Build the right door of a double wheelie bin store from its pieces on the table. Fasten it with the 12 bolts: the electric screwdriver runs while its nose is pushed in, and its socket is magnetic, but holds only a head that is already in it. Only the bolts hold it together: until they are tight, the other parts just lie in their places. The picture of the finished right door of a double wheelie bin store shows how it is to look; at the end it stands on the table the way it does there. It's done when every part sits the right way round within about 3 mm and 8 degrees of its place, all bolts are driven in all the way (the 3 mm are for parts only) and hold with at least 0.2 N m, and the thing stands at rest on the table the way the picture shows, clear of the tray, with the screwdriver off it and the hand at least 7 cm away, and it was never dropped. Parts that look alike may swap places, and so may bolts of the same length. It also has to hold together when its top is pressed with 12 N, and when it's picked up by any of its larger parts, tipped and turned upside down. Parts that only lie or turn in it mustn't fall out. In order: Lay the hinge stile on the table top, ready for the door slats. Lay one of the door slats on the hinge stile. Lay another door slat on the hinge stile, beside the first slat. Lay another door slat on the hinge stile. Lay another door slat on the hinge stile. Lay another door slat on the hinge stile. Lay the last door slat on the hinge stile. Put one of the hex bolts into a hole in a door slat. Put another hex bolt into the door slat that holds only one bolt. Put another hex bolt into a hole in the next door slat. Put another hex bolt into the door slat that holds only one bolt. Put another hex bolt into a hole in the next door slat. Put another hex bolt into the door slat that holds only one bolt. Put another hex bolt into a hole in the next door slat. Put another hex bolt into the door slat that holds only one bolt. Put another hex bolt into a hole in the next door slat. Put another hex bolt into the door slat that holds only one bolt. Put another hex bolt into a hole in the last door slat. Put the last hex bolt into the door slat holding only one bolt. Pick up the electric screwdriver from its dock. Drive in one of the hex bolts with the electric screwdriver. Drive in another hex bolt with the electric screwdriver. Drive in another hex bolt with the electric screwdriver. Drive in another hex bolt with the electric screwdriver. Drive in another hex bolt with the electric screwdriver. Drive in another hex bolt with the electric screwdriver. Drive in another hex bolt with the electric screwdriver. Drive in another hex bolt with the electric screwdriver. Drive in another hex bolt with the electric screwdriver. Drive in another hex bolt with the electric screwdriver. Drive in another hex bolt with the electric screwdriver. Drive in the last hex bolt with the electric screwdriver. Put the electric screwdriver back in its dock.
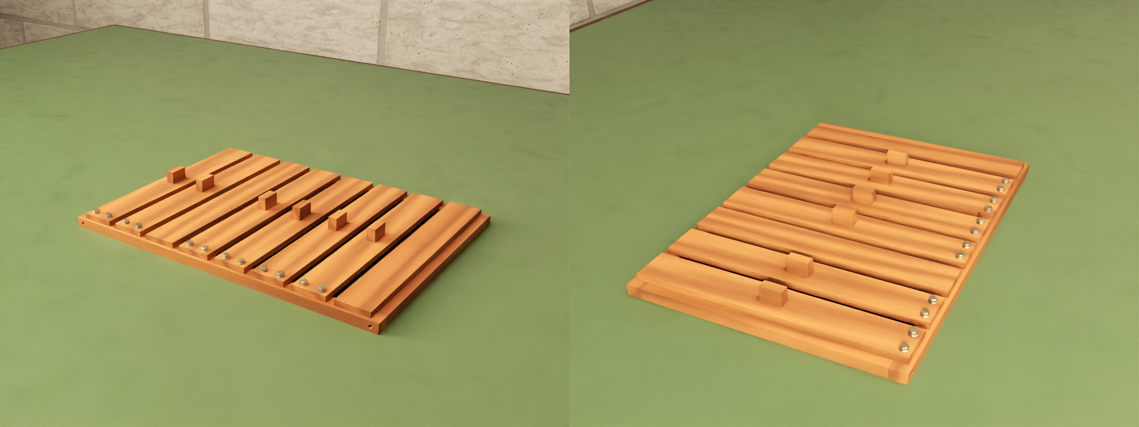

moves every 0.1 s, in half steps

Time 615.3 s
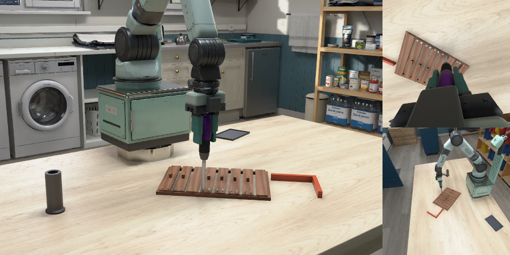C513 R510582544499600500416499445034e489456585

R500510500
R500508500
R500510500
hold
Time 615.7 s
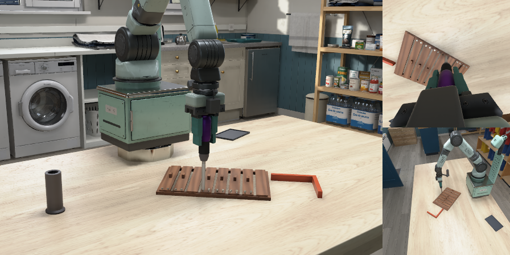C513 R510583544500600500417500445034e489456584

R500508500
hold
hold
R500508500
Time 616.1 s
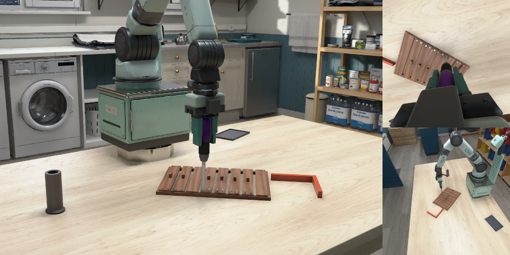C513 R510583544500600500417500445034e489457584

hold
hold
hold
hold
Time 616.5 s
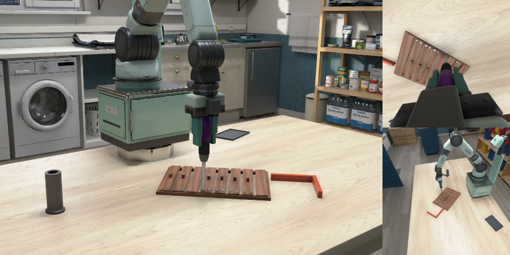C513 R510583544500600500417500445034e489457584

R500508500
hold
hold
hold
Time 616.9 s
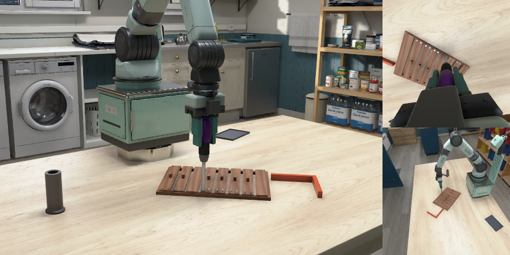C513 R510583544500600500417500445034e489457584

R500508500
hold
R500508500
R500510500
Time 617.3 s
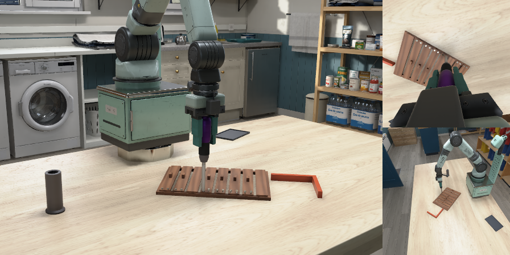C513 R510583544500600500417500445034e489457583

hold
hold
R502510500
hold
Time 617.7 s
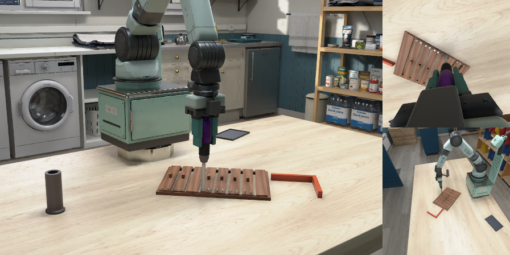C513 R510583544499600500417500445034e490457583

hold
R500510500
hold
hold
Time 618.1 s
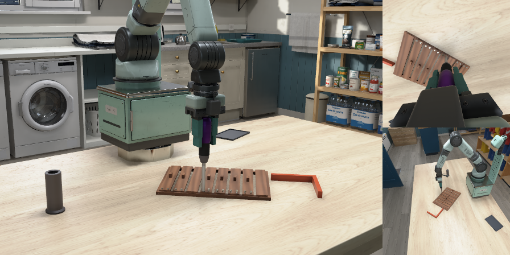C513 R510584544499600500417500445034e490457583

hold
hold
hold
hold
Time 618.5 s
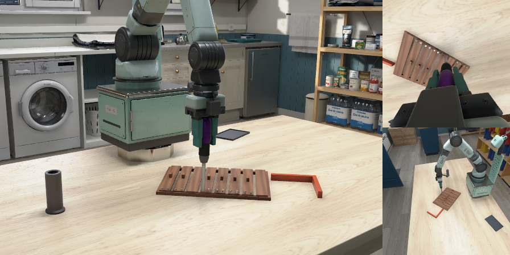C513 R510584544499600500417500444034e490457583

hold
hold
hold
hold
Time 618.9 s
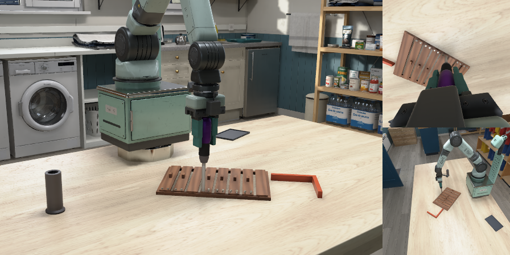C513 R510584544499600500417500445034e490457583

hold
hold
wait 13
R502506500500500500500
R504502498500500502500
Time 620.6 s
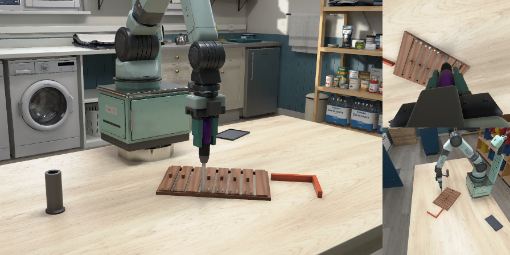C513 R511584544499600500417499445034e490457583

R508498498502500506500
R518500497501500514500
R528502498503500524500
R534504496504500528500
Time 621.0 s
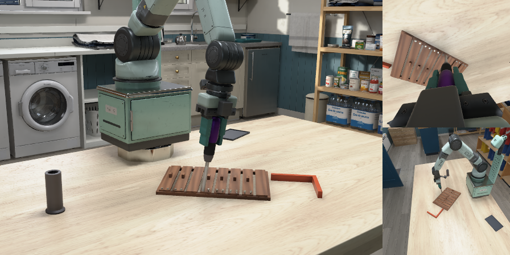C513 R515583543484599503417488445034e499460586

R536508496504500530500
R538508494502500532500
R536506494502500528500
R530506494503500522500
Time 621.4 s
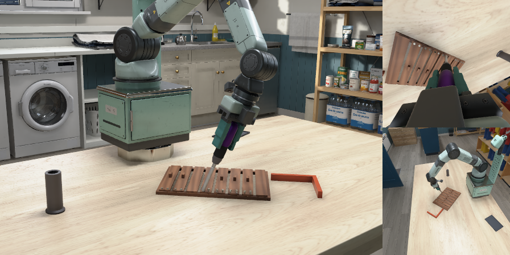C513 R523585542462592505422471444034e514471587

R520502497501500516500
R510498499
R502492500500500498500
R496486500498500492500
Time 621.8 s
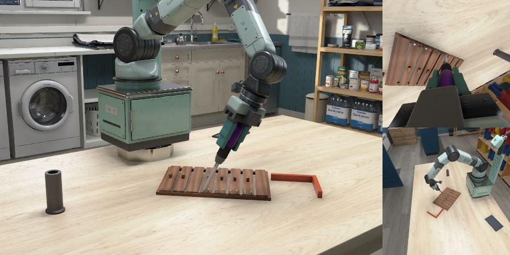C513 R525584542459591505423468444034e517475588

R490482501499500486500
R480480503497500476500
R472482502496500470500
R472484504496500470500
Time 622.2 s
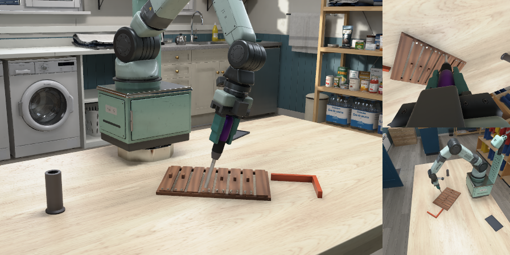C513 R520581542476597503419482445034e507465588

R476490505496500472500
R478494503495500474500
R482498503497500480500
R484500503499500482500
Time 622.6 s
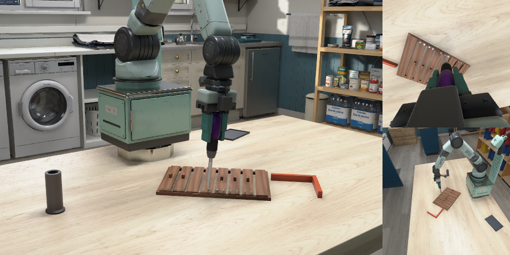C513 R515580543495600500417496445034e496458587

R488500501499500486500
R492500500
hold
hold
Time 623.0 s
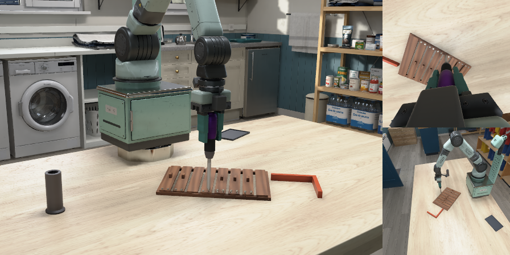C513 R514580544499600500416499445034e491456586

hold
hold
hold
hold
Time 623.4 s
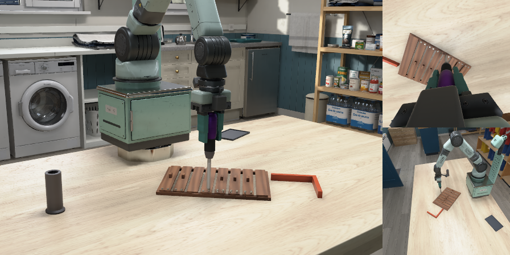C513 R514581543499600500416499445034e491456586

hold
hold
hold
hold
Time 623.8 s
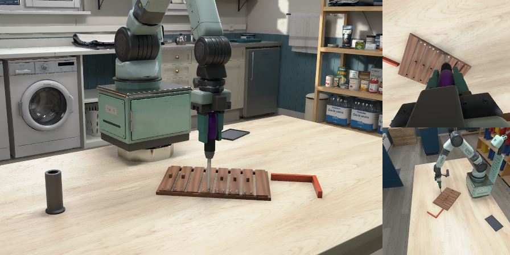C513 R514581543499600500416499445034e491456586

hold
hold
hold
hold
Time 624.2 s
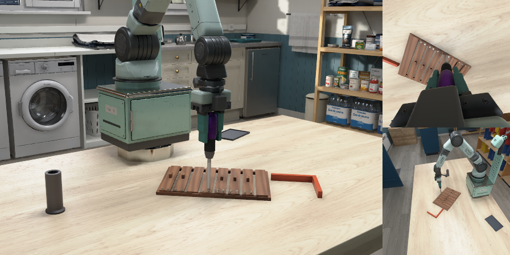C513 R514580543499600500416499445034e491456586

hold
hold
hold
hold
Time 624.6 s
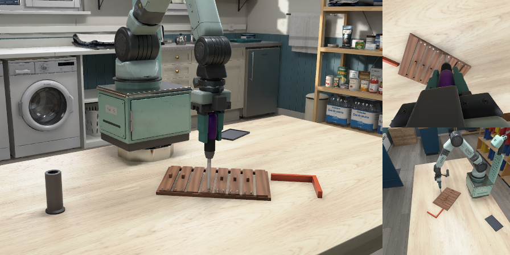C513 R514580543499600500416499445034e491456586

hold
hold
hold
R502498498
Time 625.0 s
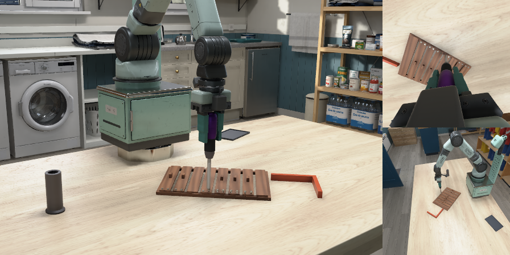C513 R514580543499600500416499445034e491456586

hold
R502500500
R500502500
hold
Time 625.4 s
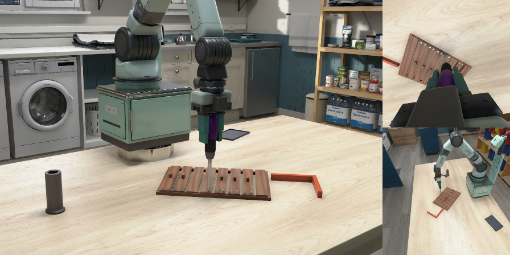C513 R514581543499600500416499445034e492457585

R498500500
R500502500
hold
hold
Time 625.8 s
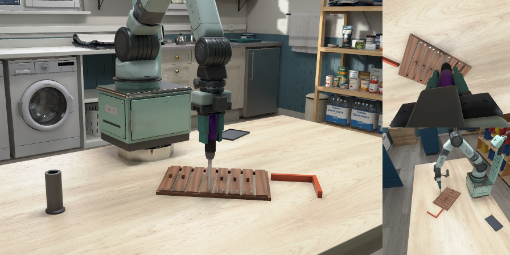C513 R514581543499600500416499445034e491457585

hold
hold
hold
hold
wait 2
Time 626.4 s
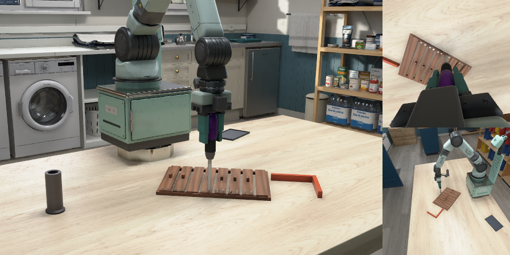C513 R514581543499600500416499445034e491457585

hold
hold
hold
hold
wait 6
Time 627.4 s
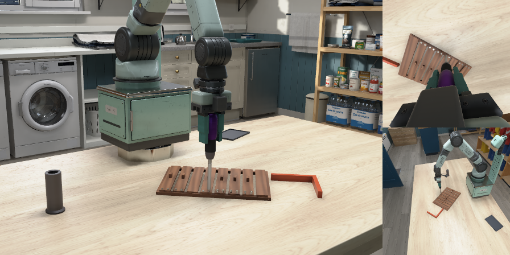C513 R514581543499600500416499445034e491457585

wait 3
R500504500
R500508500
R500510500
R500510500
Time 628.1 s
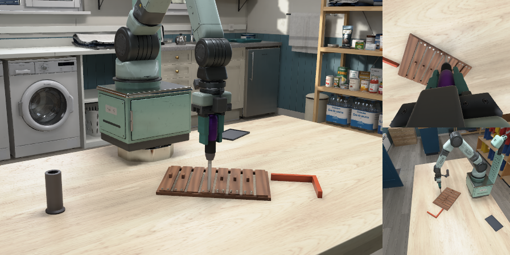C513 R514582543499600500416499445034e492457585

R500512498
R500510498500500500500
hold
R500508500
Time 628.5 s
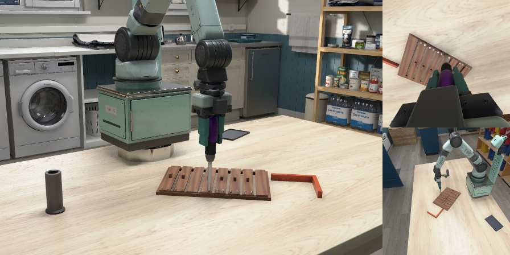C513 R515582543499600501417500445034e492458584

hold
hold
hold
R500508500
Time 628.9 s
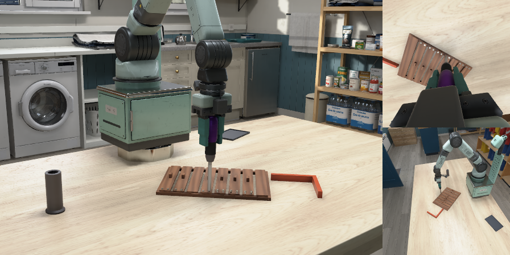C513 R515583543499600501417500445034e492458584

hold
R500508500
R500508500
hold
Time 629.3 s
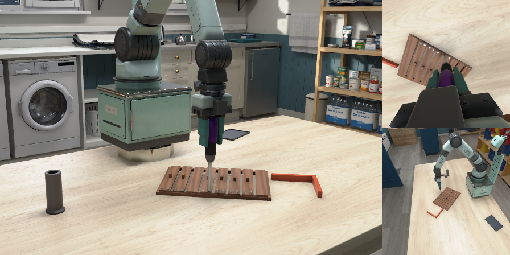C513 R515583543499600501417500445034e492458584

R500508500
hold
R498508500
hold
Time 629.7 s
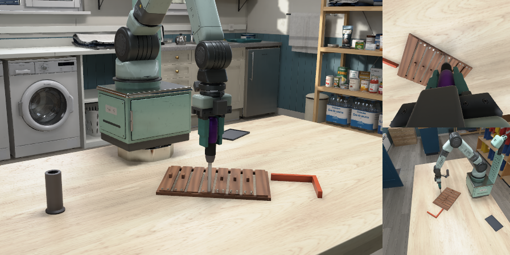C513 R514583543499600501417500445034e492458584

R500508500
hold
R502510502
hold
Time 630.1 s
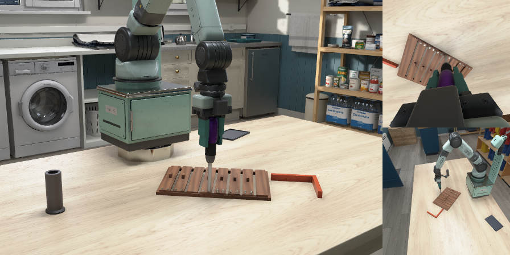C513 R515583543499600500417499445034e492458584

hold
hold
hold
R500510500
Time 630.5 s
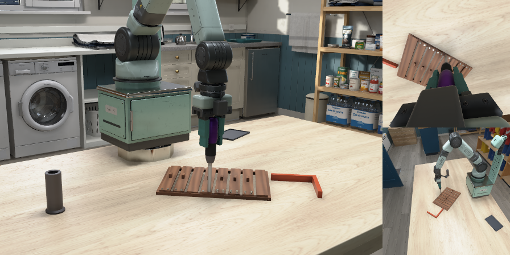C513 R515583543499600500417499445034e493458584

hold
hold
hold
R500508502
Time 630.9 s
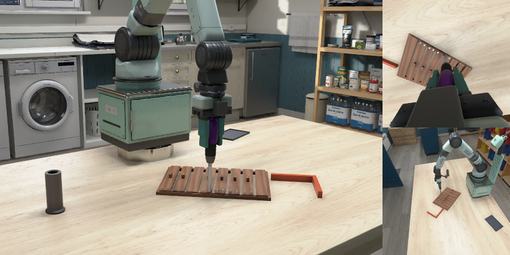C513 R515584543499600500417499445034e492458584

hold
hold
hold
hold
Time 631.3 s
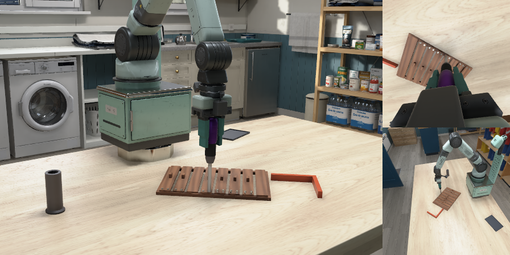C513 R514584543499600500417499445034e492458584

hold
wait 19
R502504500500500500500
R506500500502500504500
R518498497503500514500
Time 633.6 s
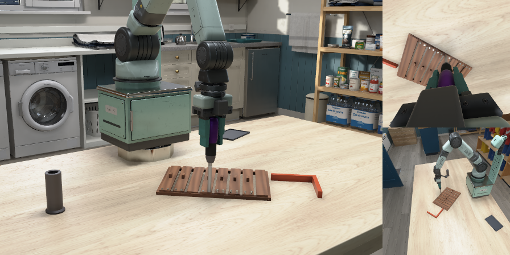C513 R515583543497600501417498445034e494459584

R528500496503500522500
R534506494502500528500
R538508494502500530500
R538512494502500530500
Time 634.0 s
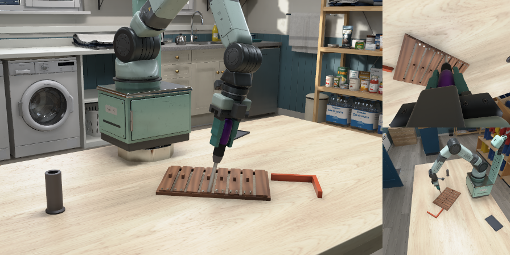C513 R522584542476597504419482445034e508467587

R536514494502500528500
R530512496503498522500
R524506497501498516500
R514500499
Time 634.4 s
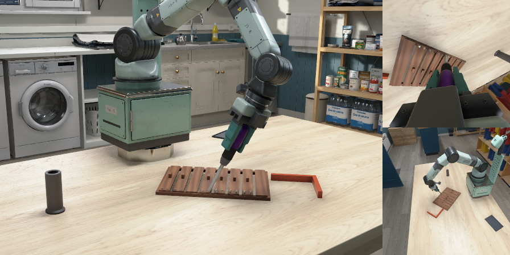C513 R529586541457590506424468444034e519478587

R504492498498500498500
R496484500498500492500
R490480503499500488500
R482480503497500478500
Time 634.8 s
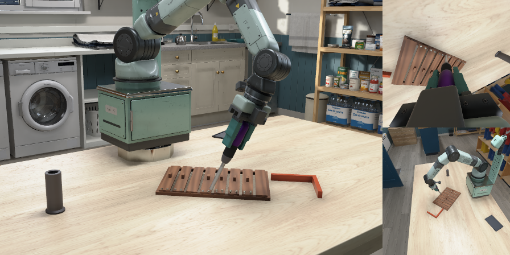C513 R528583541462592505422471444034e516474588

R478480503496500470500
R476482503496500468500
R480486503496500472500
R482492501497500476500
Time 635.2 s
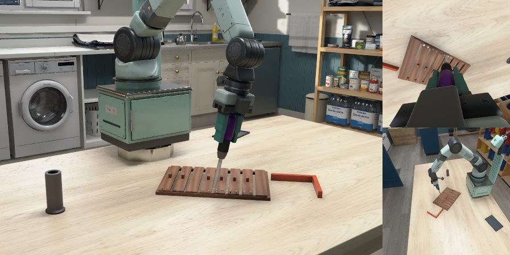C513 R523580542484599501418487445034e504462588

R484498503499500478500
R486500503499500482500
R490498501499500486500
R494498500498500492500
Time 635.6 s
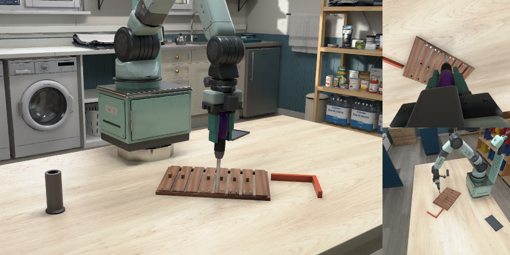C513 R520580543498600501417499445034e495458586

hold
hold
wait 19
R500500500
R498502500
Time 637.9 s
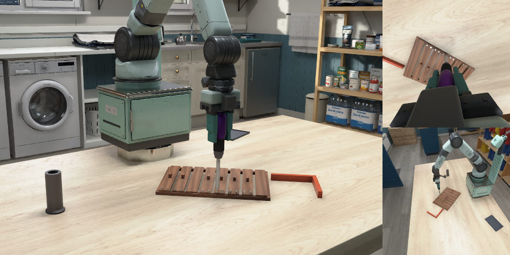C513 R520580542499600500417500445034e494458586

R498504500
hold
R500502500
hold
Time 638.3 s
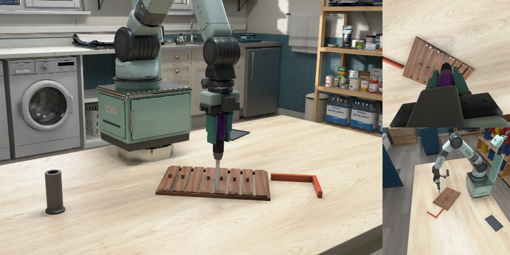C513 R520581542499600500417500445034e495458585

hold
hold
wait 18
R500502500
R500506500
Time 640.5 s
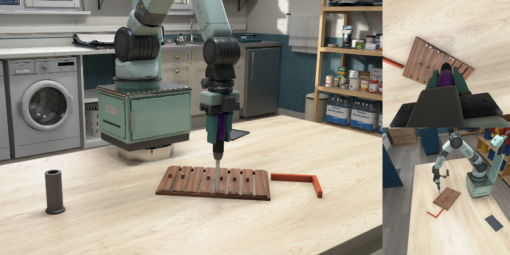C513 R520581542499600500417500445034e495458585

R500508500
R498510500
R498512500
hold
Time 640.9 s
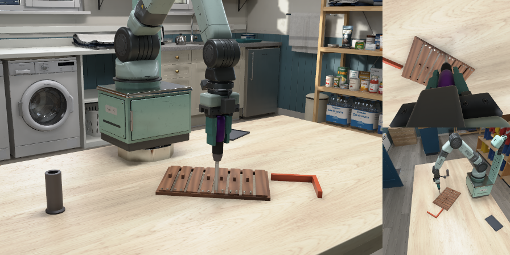C513 R519582542499600501417499445034e495459585

R502510502
R500512500
hold
hold
